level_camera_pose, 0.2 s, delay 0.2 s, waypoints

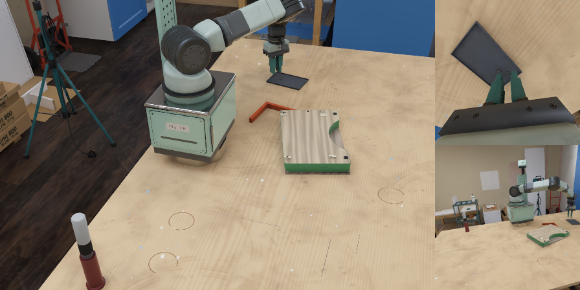R 194 935 1808, 0 100 0, -90 0 -45, 18. Camera 1749, -3 58 81, 100 5 0
R549734702500600500410500455018

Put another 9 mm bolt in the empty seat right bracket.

R549740702500600500411500455011
